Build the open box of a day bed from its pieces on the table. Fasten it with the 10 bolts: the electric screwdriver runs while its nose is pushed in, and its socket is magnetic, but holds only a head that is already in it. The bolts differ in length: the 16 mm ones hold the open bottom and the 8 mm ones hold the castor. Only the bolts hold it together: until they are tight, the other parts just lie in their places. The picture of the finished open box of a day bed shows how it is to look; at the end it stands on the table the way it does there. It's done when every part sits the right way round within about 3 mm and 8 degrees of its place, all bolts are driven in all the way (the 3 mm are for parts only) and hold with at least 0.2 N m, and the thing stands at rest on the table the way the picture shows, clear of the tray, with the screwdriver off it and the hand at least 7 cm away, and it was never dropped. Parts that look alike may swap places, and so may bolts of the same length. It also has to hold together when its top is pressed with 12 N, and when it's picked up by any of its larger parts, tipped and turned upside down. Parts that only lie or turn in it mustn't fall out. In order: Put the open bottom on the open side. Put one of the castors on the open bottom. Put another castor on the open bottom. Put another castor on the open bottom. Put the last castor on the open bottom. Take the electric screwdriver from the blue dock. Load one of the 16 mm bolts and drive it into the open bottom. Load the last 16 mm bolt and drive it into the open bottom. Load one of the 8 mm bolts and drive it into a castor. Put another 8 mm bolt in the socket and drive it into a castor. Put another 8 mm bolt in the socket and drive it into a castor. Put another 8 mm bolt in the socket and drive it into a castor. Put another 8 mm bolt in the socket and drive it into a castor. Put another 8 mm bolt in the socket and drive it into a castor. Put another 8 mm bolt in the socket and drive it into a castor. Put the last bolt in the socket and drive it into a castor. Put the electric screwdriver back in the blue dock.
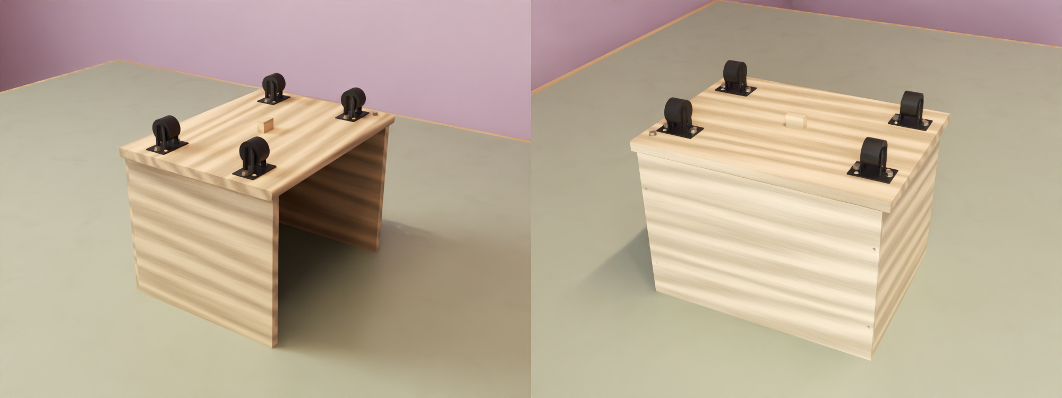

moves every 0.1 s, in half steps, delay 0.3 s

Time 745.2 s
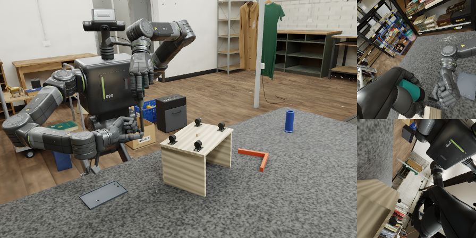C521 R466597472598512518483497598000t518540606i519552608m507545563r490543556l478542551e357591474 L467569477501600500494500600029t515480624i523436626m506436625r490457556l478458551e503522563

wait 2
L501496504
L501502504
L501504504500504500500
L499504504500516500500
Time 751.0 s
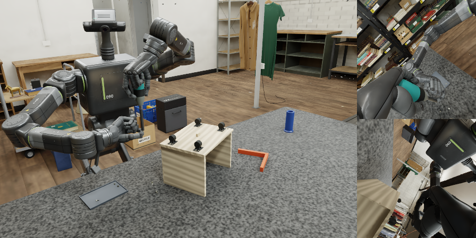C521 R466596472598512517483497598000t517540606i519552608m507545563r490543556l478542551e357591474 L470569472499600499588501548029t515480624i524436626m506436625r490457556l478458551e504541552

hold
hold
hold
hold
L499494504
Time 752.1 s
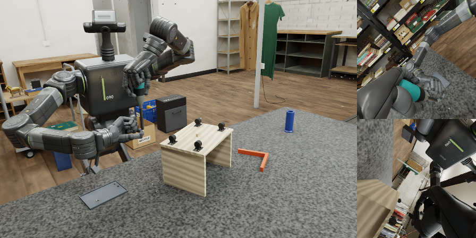C521 R466596472598512517483497598000t517540606i519552608m507545563r490543556l478542551e357592474 L470567472499600499588501548029t515480624i525436626m506436625r490457556l478458551e503540552

hold
L499490504
hold
R501498504 Li497513495
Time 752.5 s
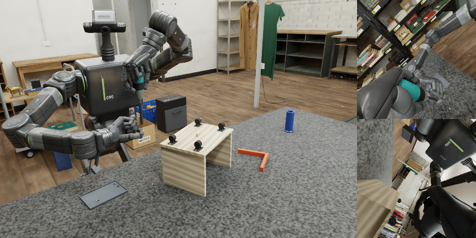C521 R466596472598512517483497598000t517540606i519552608m507545563r490543556l478542551e357592474 L470563473499600499588501548029t515480624i525436626m506436625r490457556l478458551e501538551

hold
Rt503513492
hold
hold
hold
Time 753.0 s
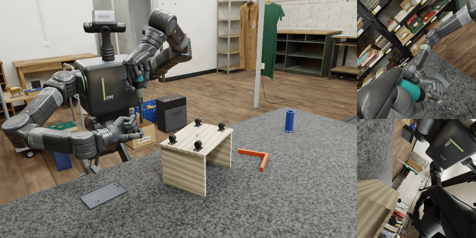C521 R466596472598512517483497598000t517540606i519552608m507545563r490543556l478542551e357592474 L470562473499600499588501548029t515480624i525436625m506436625r490457556l478458551e500537551

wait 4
Lm499512495
hold
hold
Lm500511495
hold
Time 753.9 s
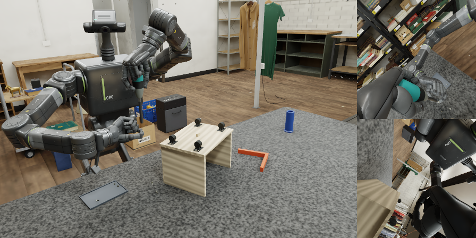C521 R466596472598512517483497598000t517540606i519552608m507545563r490543556l478542551e357592474 L470562473499600499588501548029t515480624i524436625m506436625r490457556l478458551e500537551

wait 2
L500502502
L500508500
L499514496
L499514494
L499514494
L499512496
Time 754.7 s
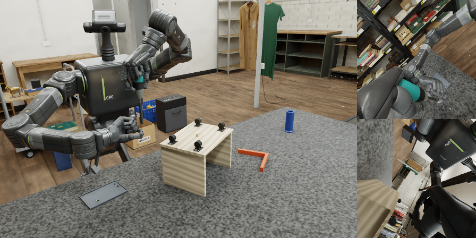C521 R466596472598512517483497598000t517540606i519552608m507545563r490543556l478542551e357592474 L470563472499600499588501548029t515480624i524436625m506436625r490457556l478458551e501538551

L502508500
L500502502
hold
Ri503486488
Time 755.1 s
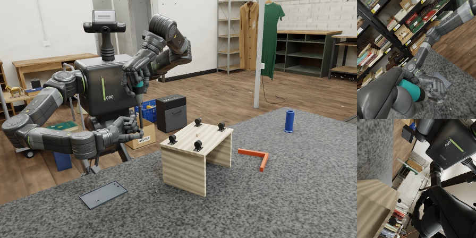C521 R466596472598512517483497598000t517540606i519552608m507545563r490543556l478542551e357592474 L469566470499600499588501548029t515480624i524436625m506436625r490457556l478458551e500540550

hold
hold
hold
hold
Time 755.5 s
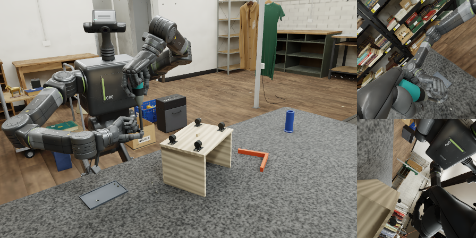C521 R466596472598512517483497598000t517540606i519552608m507545563r490543556l478542551e357592474 L469567470499600499588501548029t515480624i524436625m506436625r490457556l478458551e500540550

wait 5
L501496506
L502498510
L503498514
L504500516
L503500514
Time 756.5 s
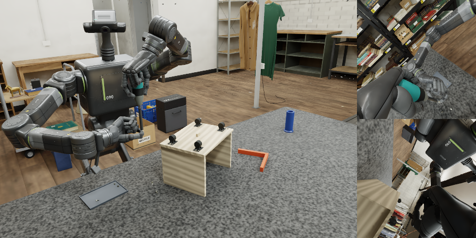C521 R466596472598512517483497598000t517540606i519552608m507545563r490543556l478542551e357592474 L469567470499600499588501548029t515480624i524436625m506436625r490457556l478458551e500540550

L502502508
hold
L498502502
L498502502
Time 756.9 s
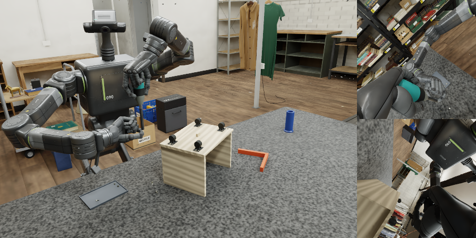C521 R466596472598512517483497598000t517540606i519552608m507545563r490543556l478542551e357592474 L470568472499600499588501548029t515480624i524436625m506436625r490457556l478458551e503541551

L500502502
L500500502
L500502502
Rt503513492 L498504502
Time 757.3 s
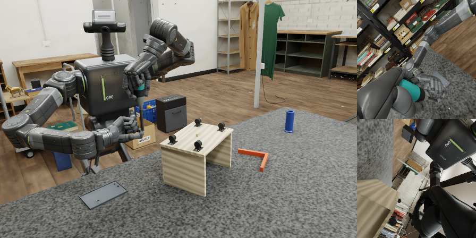C521 R466596472598512517483497598000t517540606i519552608m507545563r490543556l478542551e357592474 L470569472499600499588501548029t515480624i524436625m506436625r490457556l478458551e504541551

L501496504
hold
hold
hold
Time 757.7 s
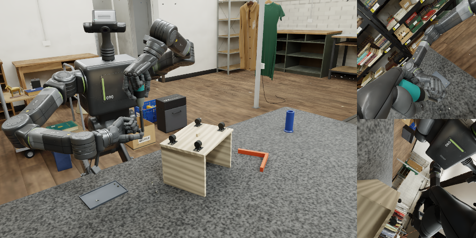C521 R466597472598512517483497598000t518540606i519552608m507545563r490543556l478542551e357592474 L470570472499600499588501548029t515480624i524436625m506436625r490457556l478458551e503542551

hold
L499496504
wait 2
L501498506
L501500506500498500500
L501500504500486500500
L500498502500474500500
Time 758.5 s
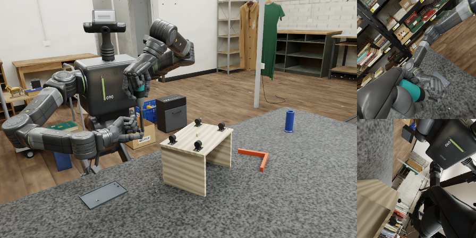C521 R466596472598512518483497598000t518540607i519552608m507545563r490543556l478542551e357592474 L470570472499600499588501548029t515480624i524436625m506436625r490457556l478458551e503542551

L500498502500464500500
L501498504500462500500
L501498504500462500500
L503498503498466500500
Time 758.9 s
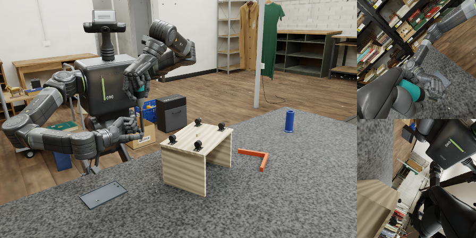C521 R466597472598512518483497598000t519540607i519552608m507545563r490543556l478542551e357592474 L470570472500600499583501555029t515480624i524436625m506436625r490457556l478458551e505541553

L503498503500476500500
hold
L501490504i497514496
R500498502t500513492 L501488504e494490499
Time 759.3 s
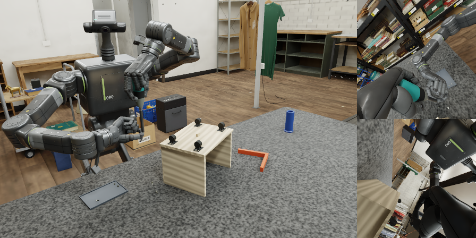C521 R466597472598512518483497598000t519540607i519552608m507545563r490543556l478542551e357592474 L470570474500600499567501574029t515480624i524436625m506436625r490457556l478458551e509539556

L499486504
Lm500512495
hold
hold
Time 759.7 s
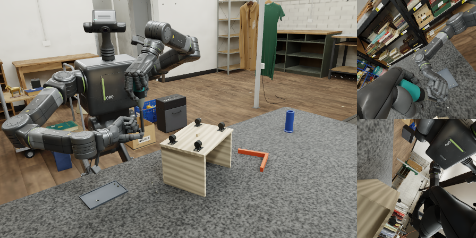C521 R466596472598512517483497598000t519540607i519552608m507545563r490543556l478542551e357591474 L470570474500600499564501577029t515480624i524436626m506436625r490457556l478458551e509538557

hold
hold
L501498504
L501504504
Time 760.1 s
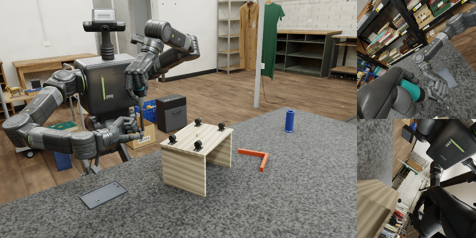C521 R466597472598512517483497598000t519540607i519552608m507545563r490543556l478542551e357591474 L470569474500600499564501577029t515480624i524436626m507436625r490457556l478458551e509537557

L503504503500488500500
L502500502500474500500
L500498502498464500500
Ri503485488 L501498504498462500500
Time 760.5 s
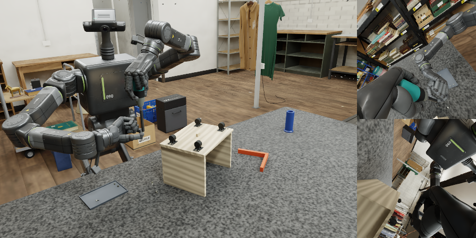C521 R466597472598512517483497598000t519540607i519552608m507545563r490543556l478542551e357591474 L470570474500600499564501577029t515480624i524436626m507436625r490457556l478458551e509537557

L501498504500462500500e495472515
L500496502500464500500
L500498502500476500500
hold
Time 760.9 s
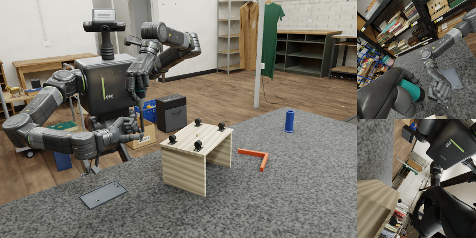C521 R466597472598512518483497598000t519540607i519552608m507545563r490543556l478542551e357591474 L469570475500600499544501590029t515480624i524436626m507436625r490457556l478458551e510535560

L501494504m499511495
L501488504
Ri503485488
hold
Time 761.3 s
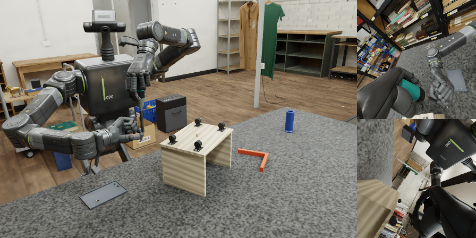C521 R466597472598512517483497598000t519540607i520552608m507545563r490543556l478542551e357592474 L469570476500600499532501595029t515480624i524436626m507436625r490457556l478458551e509531562

hold
hold
hold
hold
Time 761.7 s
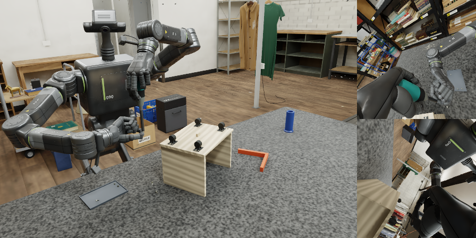C521 R466596472598512517483497598000t519540607i519552608m507545563r490543556l478542551e357592474 L469569476500600499532501595029t515480624i524436626m506436625r490457556l478458551e509530561

L501500504
L501504504
L501506504
Rt500513493
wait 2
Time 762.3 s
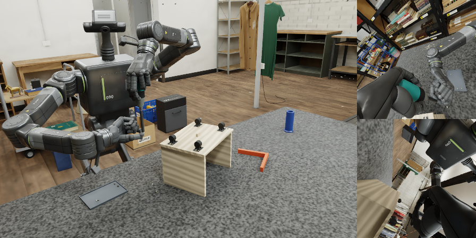C521 R466597472598512517483497598000t519540607i519552608m507545563r490543556l478542551e357592474 L469570476500600499532501595029t515480624i524436626m506436625r490457556l478458551e509531561

L501492504
L501486504i498514495
L500486502
hold
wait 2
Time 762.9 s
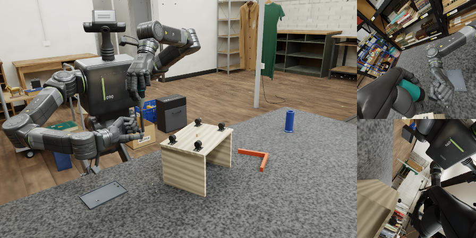C521 R466597472598512517483497598000t519540607i519552608m507545563r490543556l478542551e357592474 L469570476500600499532501595029t515480624i524436626m506436625r490457556l478458551e509531561

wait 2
L501498504
Rt499513493 L501504504500498500500
L501506504500488500500
L501502504500476500500
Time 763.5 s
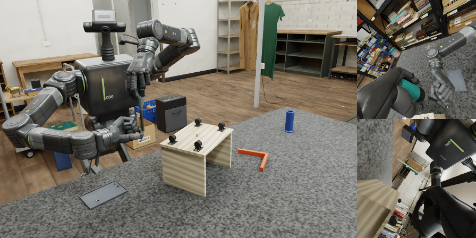C521 R466597472598512517483497598000t519540607i519552608m507545563r490543556l478542551e357592474 L469569476500600499532501595029t515480624i524436626m506436625r490457556l478458551e508531561

L503498503500466500500e483472506
L501496504500462498500
L501498504500462498500
Rt499513492 L503496503500464500500m500511496
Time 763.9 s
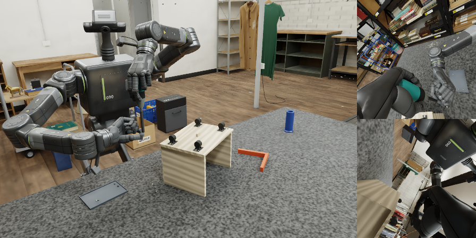C521 R466597472598512517483497598000t519540607i519552608m507545563r490543556l478542551e357592474 L469570476500600499522501598029t515480624i524436626m506436625r490457556l478458551e508530562

L505498503500474500500
hold
L501496504
L501490504
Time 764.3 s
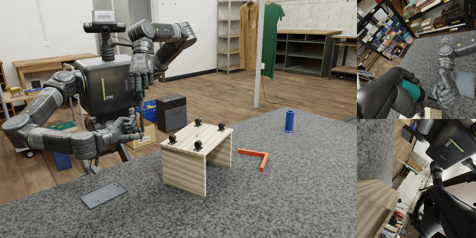C521 R466597472598512518483497598000t518540607i519552608m507545563r490543556l478542551e357592474 L467570477501600499498501600029t515480624i524436626m506436625r490457556l478458551e505524563

L499488504
hold
hold
hold
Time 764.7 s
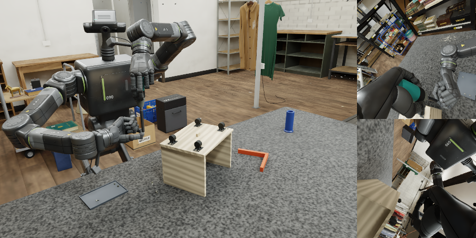C521 R466596472598512518483497598000t518540607i519552608m507545563r490543556l478542551e357592474 L468570477501600499495501600029t515480624i524436626m506436625r490457556l478458551e504523563

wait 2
Ri504485487 L500500502
L501506504
L501508504
hold
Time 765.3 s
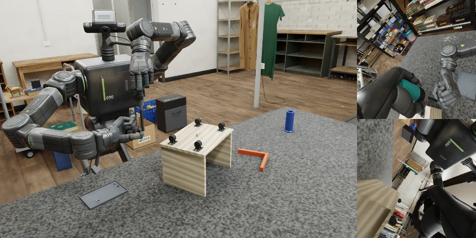C521 R466597472598512517483497598000t518540607i519552608m507545563r490543556l478542551e357592474 L467569477501600499495501600029t515480624i524436626m506436625r490457556l478458551e503523563

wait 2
L501494504
L499486504
L499486504
hold
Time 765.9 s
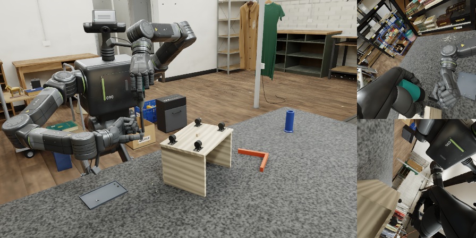C521 R466597472598512517483497598000t518540607i519552608m507545563r490543556l478542551e357592474 L467570477501600499495501600029t515480624i524436626m506436625r490457556l478458551e504523563

hold
hold
hold
hold
